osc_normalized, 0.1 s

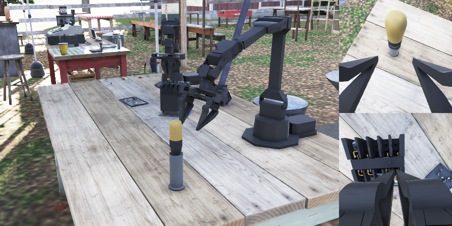R 280 -5 173, 5 6 -100, 77 -64 0, 2. L 477 628 175, 50 18 -85, 35 -94 1, 62. Camera 897 1484 525, -36 -88 -31, -92 39 -2

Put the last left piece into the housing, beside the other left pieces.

[0.000, 0.000, -0.026, 0.004, -0.002, -0.002, 0.99, 0.000, 0.000, 0.000, 0.000, 0.000, 0.000, -0.87]
